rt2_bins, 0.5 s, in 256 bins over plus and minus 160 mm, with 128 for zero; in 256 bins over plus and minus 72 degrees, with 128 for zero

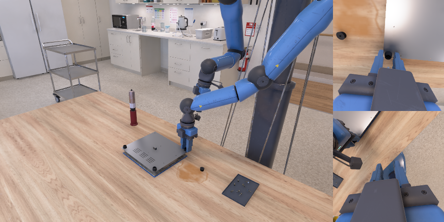R 240 -208 192, 16 -9 -98, -49 -87 0, 32. L 386 -134 48, 0 0 -100, 0 -100 0, 27. Base. Camera 1034 516 694, -56 -70 -44, -78 63 0

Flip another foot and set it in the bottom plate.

0 128 128 128 128 128 128 168 129 128 147 128 128 128 182 128 128 128
